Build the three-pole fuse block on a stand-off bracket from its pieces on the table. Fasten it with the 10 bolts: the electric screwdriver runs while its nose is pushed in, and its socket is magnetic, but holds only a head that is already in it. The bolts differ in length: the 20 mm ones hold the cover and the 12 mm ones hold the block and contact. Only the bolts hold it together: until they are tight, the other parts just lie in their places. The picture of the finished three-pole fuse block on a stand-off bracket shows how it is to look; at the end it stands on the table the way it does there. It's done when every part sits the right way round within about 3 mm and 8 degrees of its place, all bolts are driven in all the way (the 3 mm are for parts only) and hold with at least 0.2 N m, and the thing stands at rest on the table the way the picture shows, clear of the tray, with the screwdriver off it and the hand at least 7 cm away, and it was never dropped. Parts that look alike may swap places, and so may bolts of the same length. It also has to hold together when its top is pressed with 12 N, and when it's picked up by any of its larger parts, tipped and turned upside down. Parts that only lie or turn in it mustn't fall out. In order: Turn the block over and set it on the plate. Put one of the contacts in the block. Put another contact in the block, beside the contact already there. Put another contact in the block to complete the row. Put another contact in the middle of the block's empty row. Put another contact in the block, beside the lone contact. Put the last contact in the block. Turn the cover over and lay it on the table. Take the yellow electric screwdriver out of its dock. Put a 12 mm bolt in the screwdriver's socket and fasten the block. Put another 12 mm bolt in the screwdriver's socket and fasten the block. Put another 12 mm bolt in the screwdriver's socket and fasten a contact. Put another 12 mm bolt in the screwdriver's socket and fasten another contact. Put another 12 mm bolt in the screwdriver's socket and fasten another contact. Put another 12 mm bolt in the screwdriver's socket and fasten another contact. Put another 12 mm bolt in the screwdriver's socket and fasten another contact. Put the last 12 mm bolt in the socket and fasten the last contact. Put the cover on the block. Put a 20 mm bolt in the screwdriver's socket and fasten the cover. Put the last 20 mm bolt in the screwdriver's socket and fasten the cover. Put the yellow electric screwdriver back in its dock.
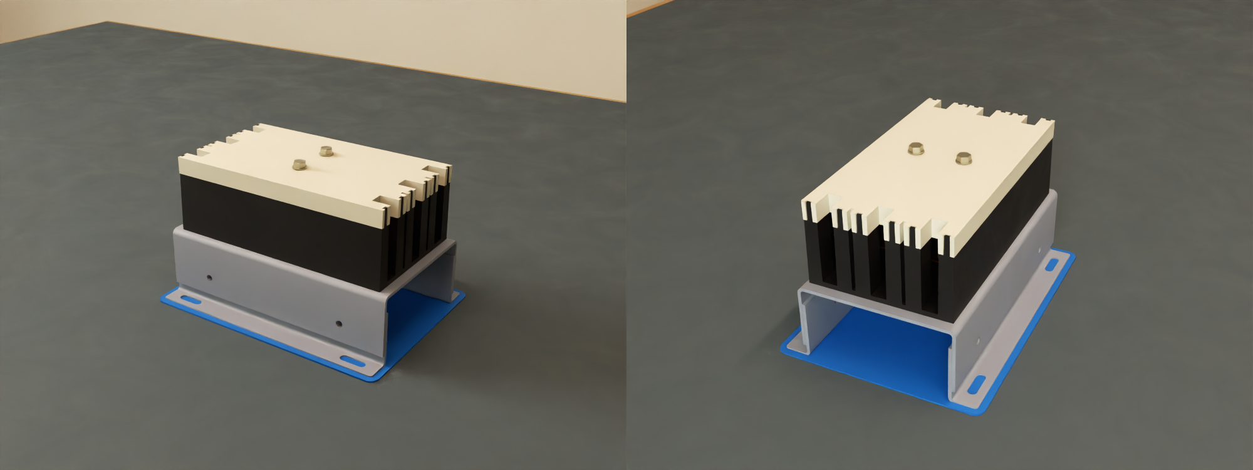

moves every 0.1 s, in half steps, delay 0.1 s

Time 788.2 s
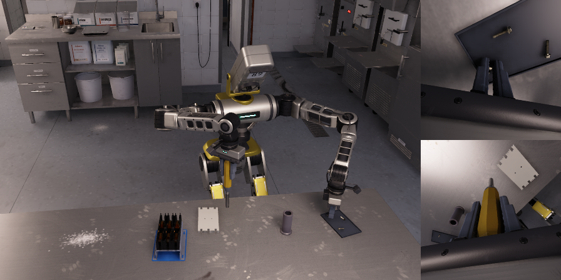C529 R519707552500600500417500556030e458667588 L626775575500600500472500404008e649698640

R550498527500500500500
R537498521
R524496513
R515496507
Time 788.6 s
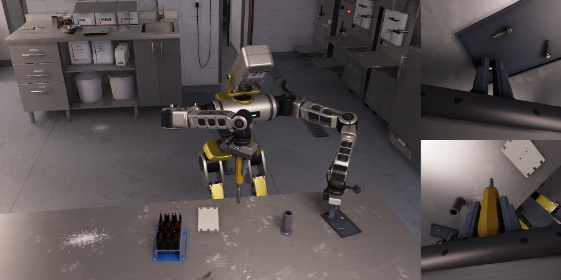C529 R527707557500600500417500556030e463666587 L626775575500600500472500404008e649698640

R511498504
R506498503
hold
hold
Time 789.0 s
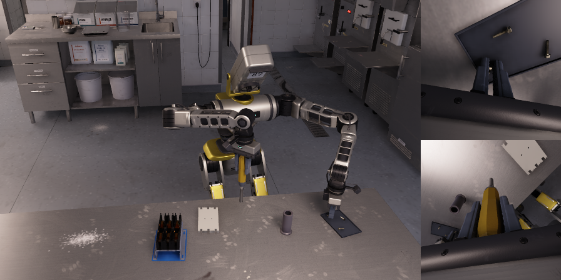C529 R528707557500600500417500556030e464666587 L626775575500600500472500404008e649698640

R500498500
hold
L502500498
L505490495
L508484489
L510492488
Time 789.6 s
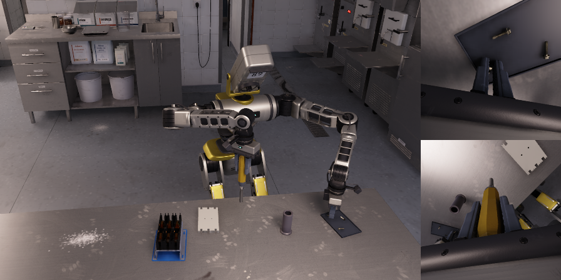C529 R529707557500600500417500556030e464666587 L626774574500600500472500404008e649698639

L508506491
L503512496
L500510498
L500506500
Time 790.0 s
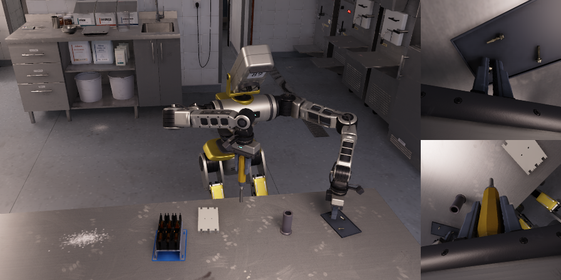C529 R529707557500600500417500556030e464666587 L628775573500600500472500404008e648699639

L500502502500500500515
L500502502500500500504
hold
L494502501
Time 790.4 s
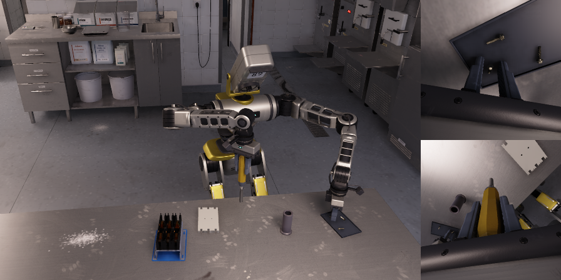C529 R529707557500600500417500556030e464666587 L628776573500600500472500404013e648699639

L485500503
L479502504
L483502505
L487500504
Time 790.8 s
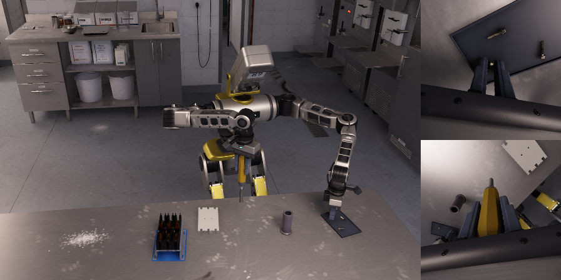C529 R529707557500600500417500556030e464666587 L625776573500600500472500404012e648698638

L491500502
L496502501
hold
L500502500500500502487
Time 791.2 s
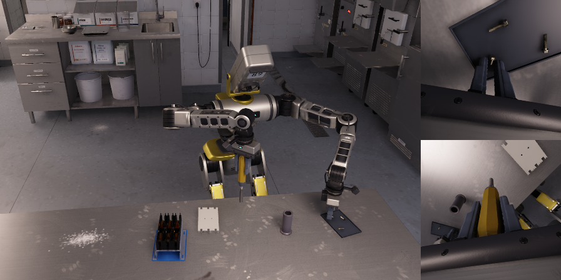C529 R529707557500600500417500556030e464666587 L624776574500600500472500404012e648698638

hold
hold
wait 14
R500506500 L498492500500502500500
R500520500 L492472499498506502500
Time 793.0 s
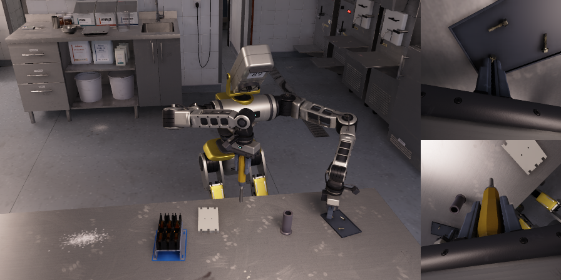C529 R529707557500600500417500556030e464666587 L623775574499600500472500404003e648698638

R500526500 L473458493492518509500
R502520500 L441466487483540517500
R502510500 L417482485474556522500
L409488487467562522500
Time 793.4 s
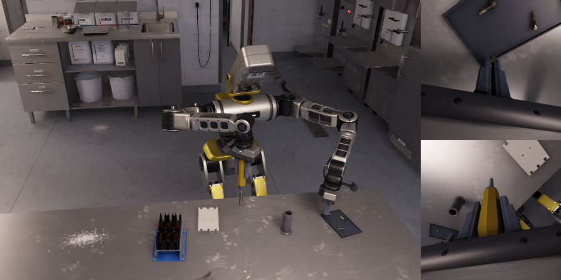C529 R529712557500600500417500556030e463668586 L615769572490599492453488412003e650697641

L409486487463562522500e508512512
Re500492502 L409486487462560519500
L407486485458558517500
L406486483455556514500
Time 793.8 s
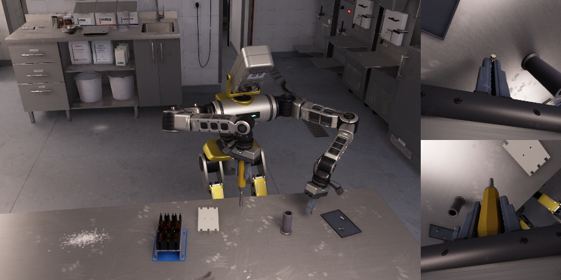C529 R529712557500600500417500556030e463667586 L595766569468592475424460449003e651700642

L407488485451554511500
L409484485448552509500
L411482486444550506500
L411484486442546504500
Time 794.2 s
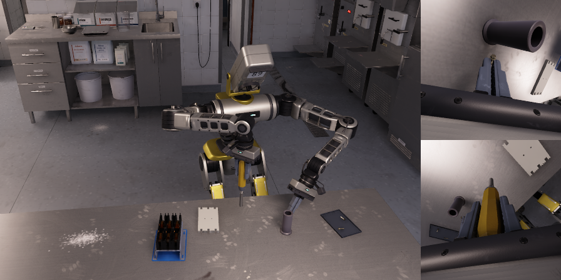C529 R529712557500600500417500556030e463667586 L575763566449576461417444500003e649706641

L411484486440544503500
L411484488439540501500
L411484488435536498500
L411482488433532498500
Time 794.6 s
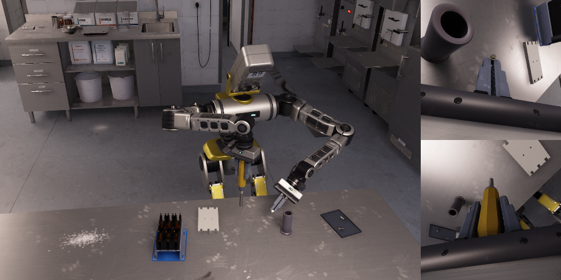C529 R529712557500600500417500556030e463667586 L556759563434555450425455549003e644714637

L417482487434528496500
L421484487438522497500
L429490487446516496500
L440494483460510497500
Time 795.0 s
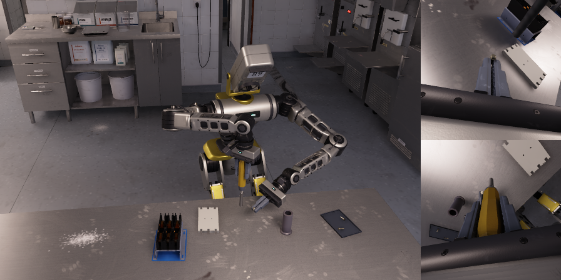C529 R529712557500600500417500556030e463667586 L538756560424531443437487577003e635729635

L453498481476506498500
L465502481490502500500
L479506484
L488504490
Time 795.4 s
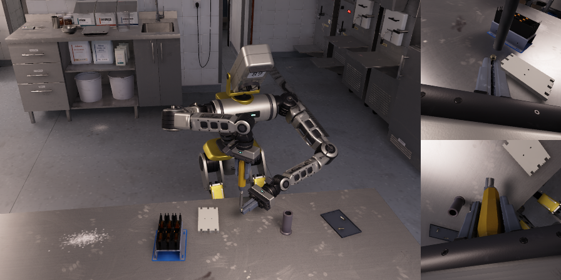C529 R529712557500600500417500556030e463667586 L528755556422523441440500580003e627733632

L493502495
L496500497
hold
hold
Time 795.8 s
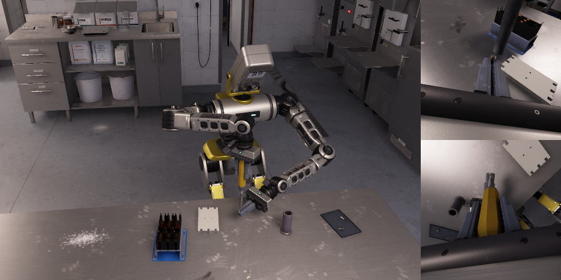C529 R529712557500600500417500556030e463667586 L527756555422523441440500580003e626733631

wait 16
R497502495
R492508490
R490510488
R492508490
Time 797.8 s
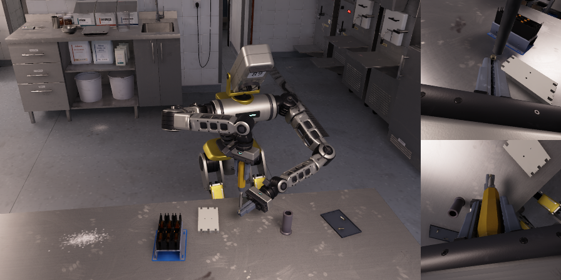C529 R528713556500600500417500556030e463668586 L527756555422523441440500580003e626733632

R497508493
R498508498
R500506500
R500506502
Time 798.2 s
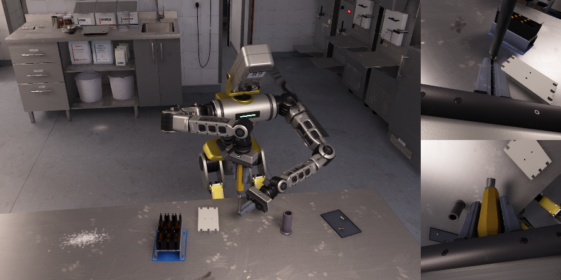C529 R527716555500600500417500556030e462669586 L527756555422523441440500580003e626733632

R502504502500506500500
R500504502500516500500 L500498500
R500502502500526500500
R500500500500534500500
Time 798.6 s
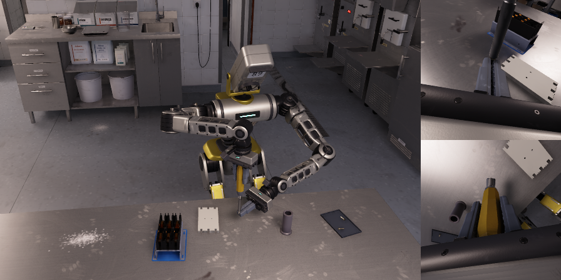C529 R527717555500600500422500563030e462669586 L527756555422523441440500580003e626733631

R500500500500538500500
R500500500500540500500
R500500500500540500500
R500500500500538500500
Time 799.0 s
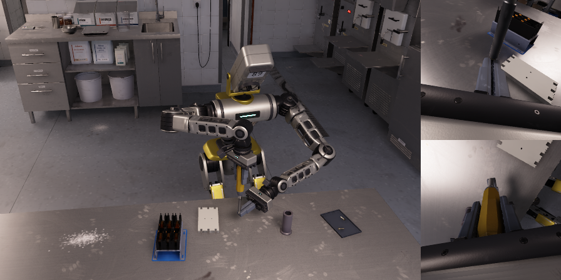C529 R527716555500600500443500582030e462668586 L527756555422523441440500580002e626733631

R500500500500538500500
R500500500500538500500
R500500500500540500500
R500500500500540500500
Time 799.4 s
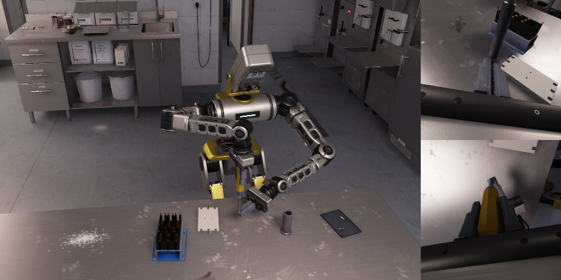C529 R527716555500600500468500595030e462667586 L527756555422523441440500580003e626733631

R500500500500538500500
R500500500498538500500
R500500500498540500500e501490506
R500500500500538500500
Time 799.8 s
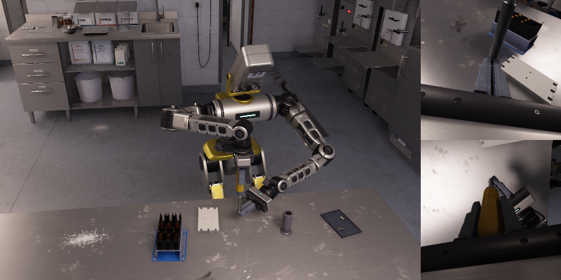C529 R527716555500600500498500600030e462666587 L527756555422523441440500580003e626733631

R500500500500512500500
R502500500498480500500
R500502500498464500500
R500502500500460500500
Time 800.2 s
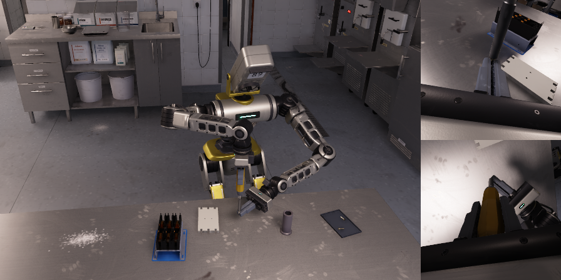C529 R527716555499600500499500600030e463666587 L527756555422523441440500580003e626734631

R500502500500460500500
R500502500500462500500
R500502500500474500500
hold
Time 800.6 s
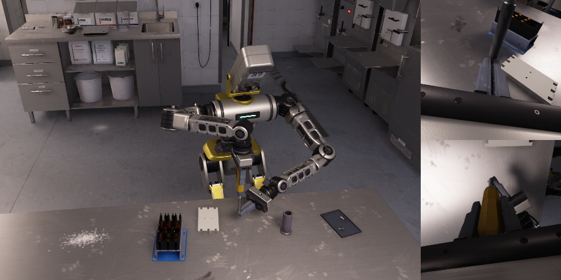C529 R527717555499600500474500597030e462667587 L527756555422523441440500580002e626734631

hold
hold
hold
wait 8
R500500500500492500500
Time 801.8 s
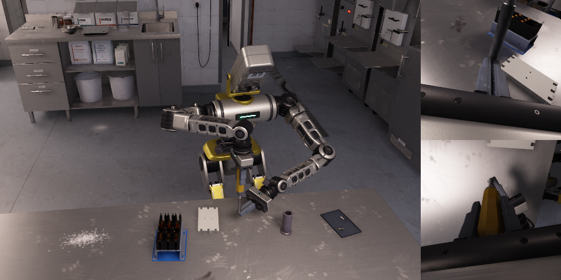C529 R527717555499600500470500595030e462667586 L527756555422523441440500580002e626734631

R500500500500484500500
R500500500500474500500
R500500500500466500500
R500500500500462500500
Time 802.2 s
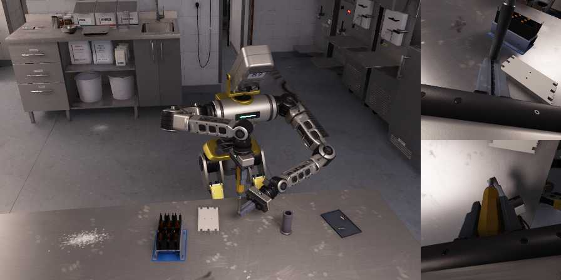C529 R527717555499600500456500590030e462668586 L527756555422523441440500580002e626734631

R500498500500462500500
R500498500500462500500
R502500500500460500500
R502500500500460500500
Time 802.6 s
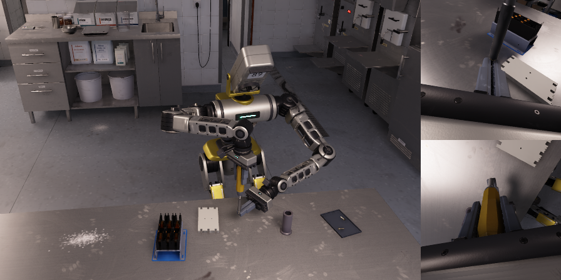C529 R527716555499600500432500574030e462669586 L527756555422523441440500580003e626734631

R500500500500462500500e498500500
R500500500500462498500
R500500500500462498500
R502498500500460500500
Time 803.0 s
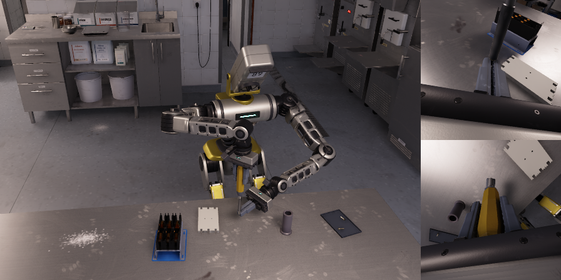C529 R527717555500600500414500551030e462670585 L527756555422523441440500580003e626733631

R502496500500460500500
R502496500500462500500
R500496500500464498500
R500496500500488498500
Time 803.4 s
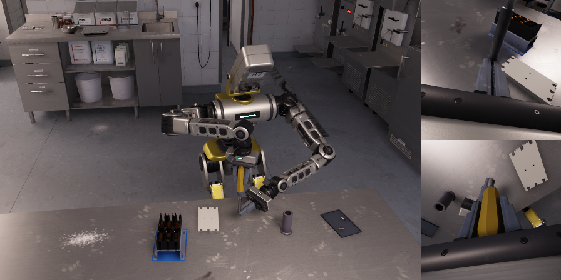C529 R527717555500600500403500524030e462671585 L527756555422523441440500580002e626734632

R500498500500518500500
R500498500500536500500
R500496500500540500500
R498496500498540500500
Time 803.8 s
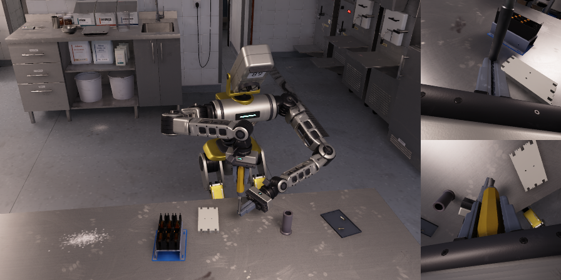C529 R527717555500600500407500536030e462671585 L527756555422523441440500580002e626733631

R500498500498538500500
R500498500500526500500
hold
hold
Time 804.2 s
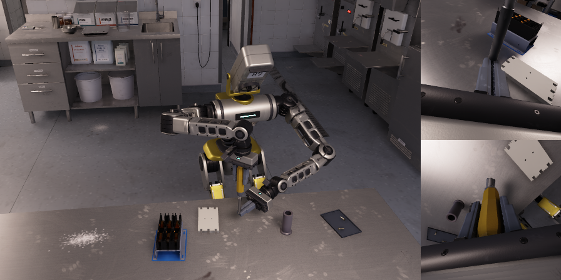C529 R527717555500600500417500556030e462670585 L527756555422523441440500580002e626733631

hold
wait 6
L500500500500500500515
L500500500500500500513
hold
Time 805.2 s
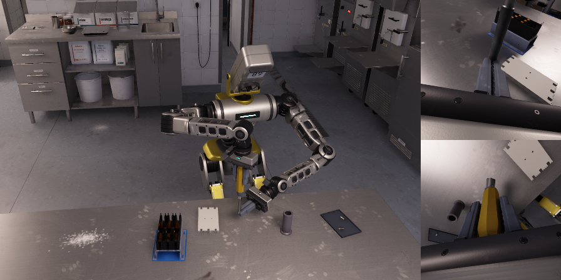C529 R527717555500600500417500556030e462670585 L527756555422523441440500580017e626734631

hold
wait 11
R496494499 L504500503
R483480493e490488508 L514494511
R464468483 L525490519
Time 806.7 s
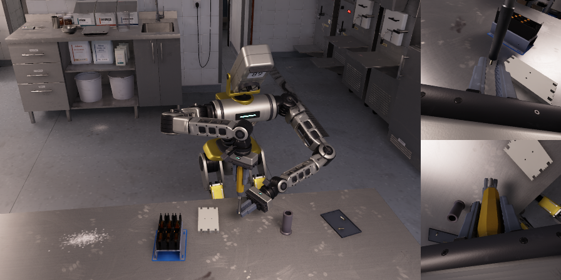C529 R526716555500600500417500556030e461670586 L528756556422523441440500580015e627733632

R438472470 L525490521
R416484460 L517494515
R405492454 L512496510
R402492456 L509498508
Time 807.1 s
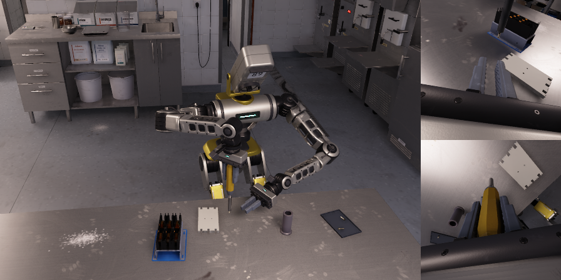C529 R512712548500600500417500556030e452671589 L532754559422523441440500580015e632733636

R403490454 L503498505
R403490452
R403492452
R401492453
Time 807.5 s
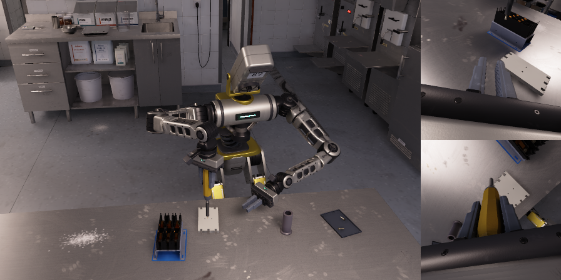C529 R491710537500600500417500556030e446673592 L533754560422523441440500580015e633733636

R403490454e486498508
R404490456
R410490457
R416494460
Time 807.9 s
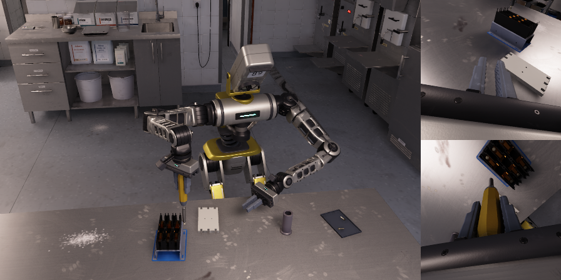C529 R470709528500600500417500556030e444673592 L533754560422523441440500580015e632732636

R429496465
R444500473
R464510483
R483518491
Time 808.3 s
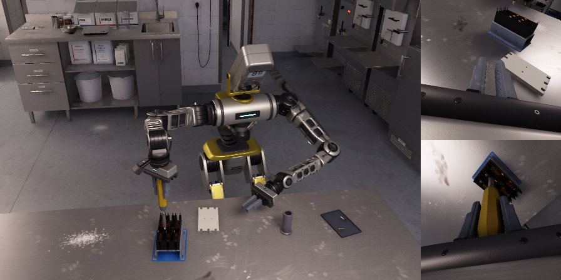C529 R455709521500600500417500556030e447674590 L533754560422523441440500580015e632732636

R494518497
R500512498
R502504500
hold
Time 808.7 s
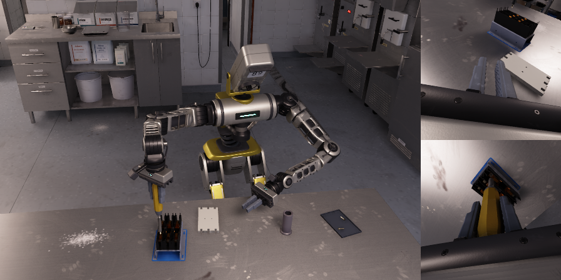C529 R454712520500600500417500556030e446675590 L533754560422523441440500580015e632732636

hold
hold
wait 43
R500500500
R498512500
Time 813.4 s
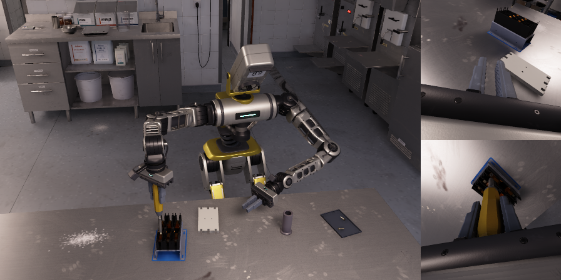C529 R454712520500600500417500556030e446675590 L533754560422523441440500580015e632732636

R496526499
R494528499
R496520499
R498512500
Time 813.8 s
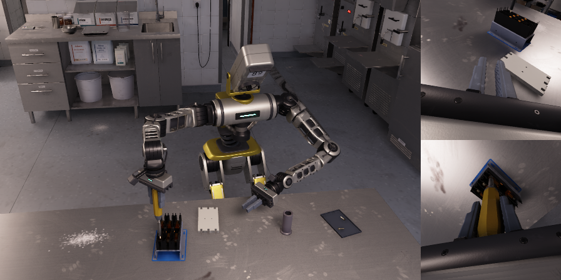C529 R453718520500600500417500556030e445678591 L533754560422523441440500580015e632732636

R500508500
R500504500
R500502500
hold
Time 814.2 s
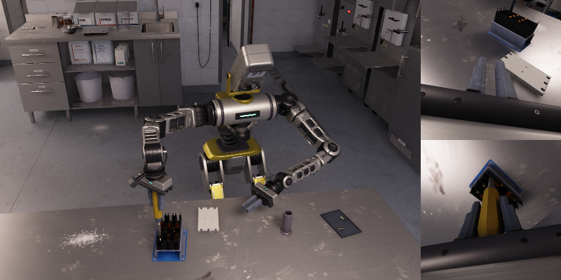C529 R453719520500600500417500556030e444678591 L533754560422523441440500580015e632732636

R500502500
R500502500
R500502500
R500500500
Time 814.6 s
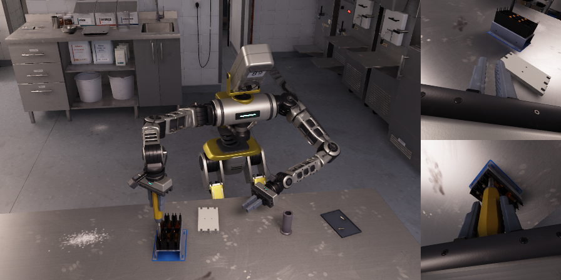C529 R453720520500600500417500556030e444679591 L533754560422523441440500580015e632732636

R500500500
hold
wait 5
R500500500
R500502500
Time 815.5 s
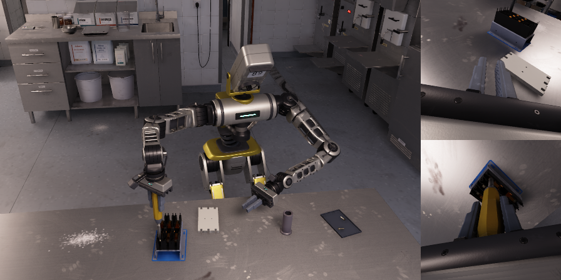C529 R453721520500600500417500556030e444679591 L533754560422523441440500580015e632732636

R502504498
R502504498
hold
R500502498
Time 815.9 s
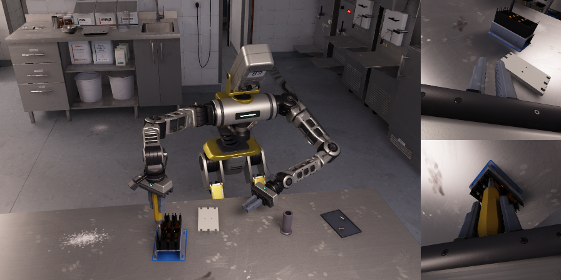C529 R453721520500600500417500556030e444679590 L533754560422523441440500580015e632732636

hold
R499502496
hold
R501500496
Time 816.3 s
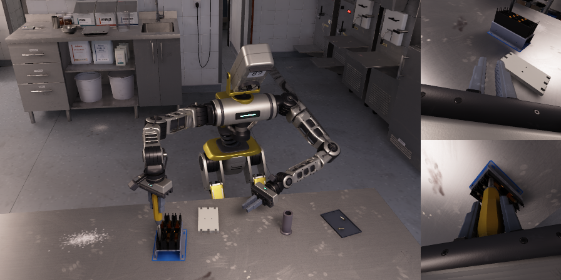C529 R453721519500600500417500556030e445679590 L533754560422523441440500580015e632732636

hold
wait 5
R500502498
R500506500
R500508502
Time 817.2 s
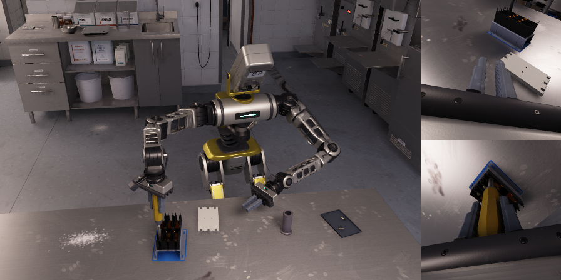C529 R453721519499600500417499556030e446679590 L533754560422523441440500580015e632732636

R500510500
R500510500
R500510498
R500510498
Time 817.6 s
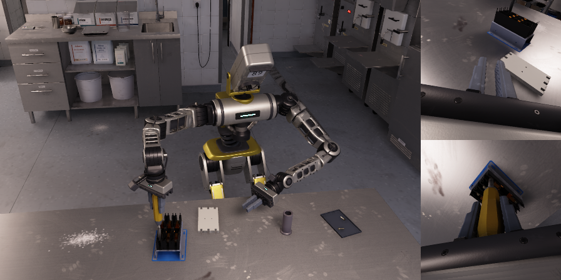C529 R453722519499600500417500556030e445679590 L533754560422523441440500580015e632732636

R500512498
hold
hold
R500512498
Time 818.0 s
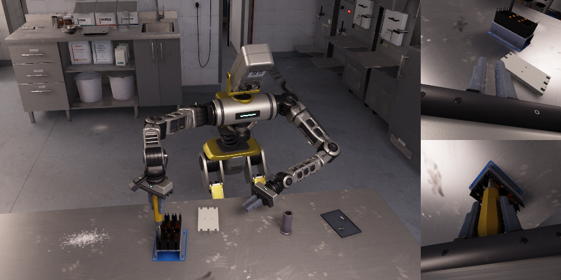C529 R453722519499600500417499556030e445680590 L533754560422523441440500580015e632732636

hold
R500512500
hold
R498512498
